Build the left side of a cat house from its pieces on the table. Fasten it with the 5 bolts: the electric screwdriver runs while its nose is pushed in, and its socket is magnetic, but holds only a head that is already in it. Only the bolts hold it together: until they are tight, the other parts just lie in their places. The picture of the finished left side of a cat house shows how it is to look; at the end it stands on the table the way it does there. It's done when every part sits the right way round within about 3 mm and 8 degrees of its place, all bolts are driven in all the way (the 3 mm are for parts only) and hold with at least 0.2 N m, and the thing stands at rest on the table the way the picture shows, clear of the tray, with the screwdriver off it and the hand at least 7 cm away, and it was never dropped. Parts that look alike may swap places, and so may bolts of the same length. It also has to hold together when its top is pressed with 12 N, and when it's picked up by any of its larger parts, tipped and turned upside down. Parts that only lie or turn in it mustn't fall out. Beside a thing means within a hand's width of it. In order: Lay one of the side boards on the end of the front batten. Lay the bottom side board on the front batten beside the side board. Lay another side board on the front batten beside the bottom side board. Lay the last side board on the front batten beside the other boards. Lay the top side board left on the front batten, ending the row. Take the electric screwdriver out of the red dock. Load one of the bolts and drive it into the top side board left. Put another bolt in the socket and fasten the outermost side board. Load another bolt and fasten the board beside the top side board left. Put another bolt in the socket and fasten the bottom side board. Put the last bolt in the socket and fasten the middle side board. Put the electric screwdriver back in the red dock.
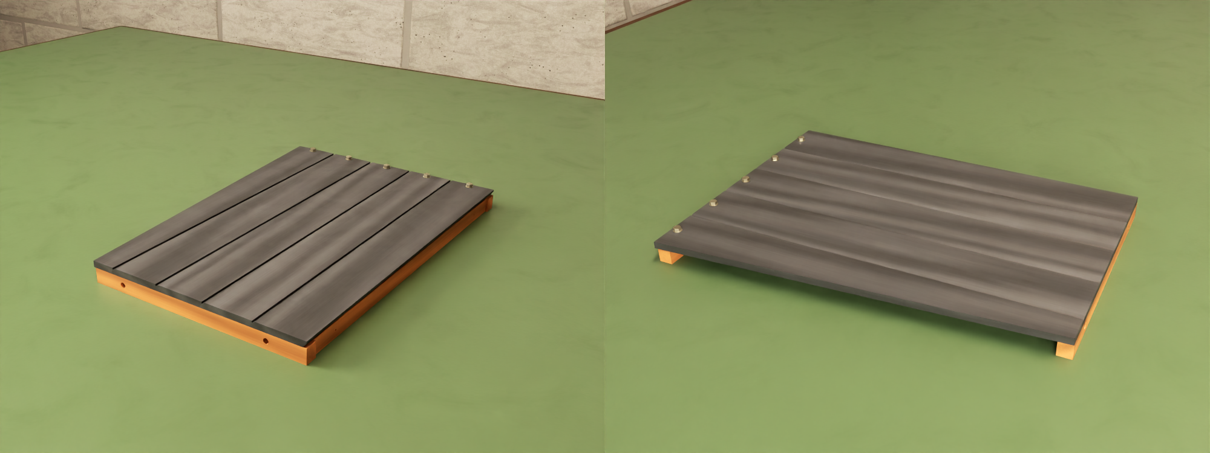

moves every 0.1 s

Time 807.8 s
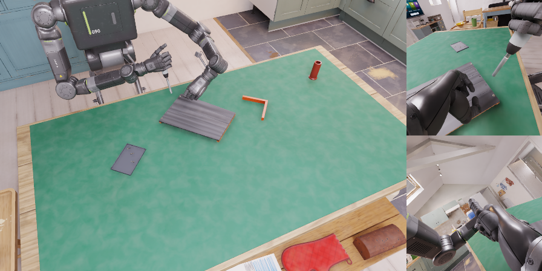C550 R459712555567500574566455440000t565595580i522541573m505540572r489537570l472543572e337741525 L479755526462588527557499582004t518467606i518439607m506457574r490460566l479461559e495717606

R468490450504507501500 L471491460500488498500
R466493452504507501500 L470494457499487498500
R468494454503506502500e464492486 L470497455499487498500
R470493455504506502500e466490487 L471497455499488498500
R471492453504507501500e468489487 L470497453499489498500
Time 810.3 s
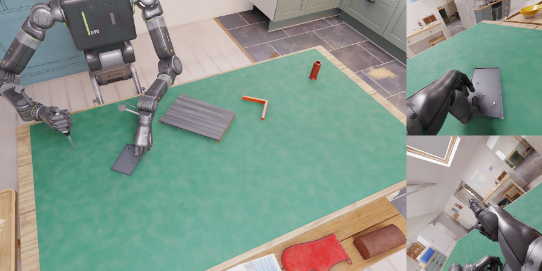C550 R385694436597494524523488403000t565595580i522541573m505540572r489537570l472543572e282713508 L426765445466594496486499599004t518467606i518439607m506457574r490460566l479461559e460728549

R487494479502504501500 L501499502
R495496490 L501499502
hold
hold
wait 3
R500498502500500501500
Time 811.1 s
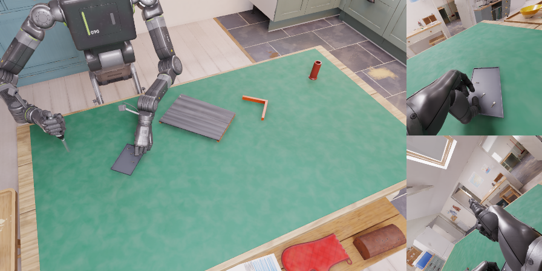C550 R382693432597493521521490403000t565595580i522541573m505540572r489537570l472543572e282712506 L426766446466594496486499599004t518467606i518439607m506457574r490460566l479461559e460728549

hold
hold
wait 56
L500499501
L497500501
L494502500499499500500
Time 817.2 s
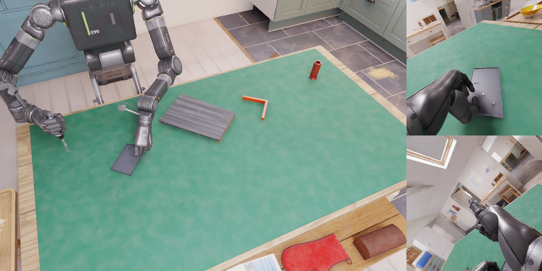C550 R382693432597494521521490403000t565595580i522541573m505540572r489537570l472543572e281711506 L425766445466594496486499599004t518467606i518439607m506457574r490460566l479461559e460728549

L492505500
L492507500
L494508501
L496508502499500501500
L498507502
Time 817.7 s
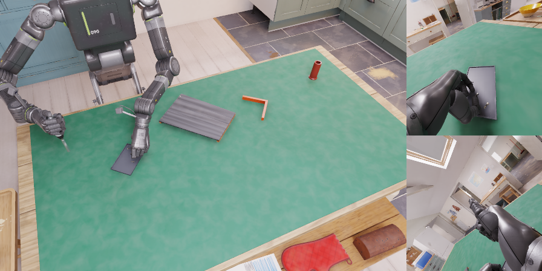C550 R382693432597494521521490403000t565595580i522541573m505540572r489537570l472543572e281711506 L422770445465594495485500599004t518467606i518439607m506457574r490460566l479461559e457730549

L499506501
L500503500
hold
Lt499500501
Li500500501
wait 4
L501501501t499498501i500503500
Lt500498499i500502499
